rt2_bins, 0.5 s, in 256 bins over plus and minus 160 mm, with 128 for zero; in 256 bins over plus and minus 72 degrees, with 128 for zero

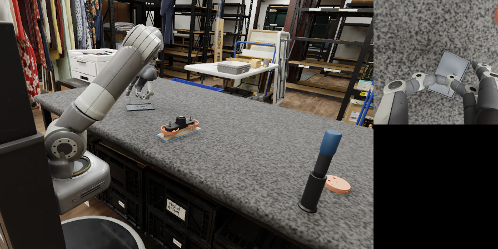R 544 174 72, -21 9 -97, 19 98 4, 0, tips 0 -11 158, 30 94 176, 0 8 160, -30 95 176. Base. Camera -236 -680 427, 75 53 -40, 60 -80 7

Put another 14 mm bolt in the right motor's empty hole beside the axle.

0 126 102 137 126 120 85 255 128 128 128 128 128 128 128 128 128 128 128 128 128 128 128
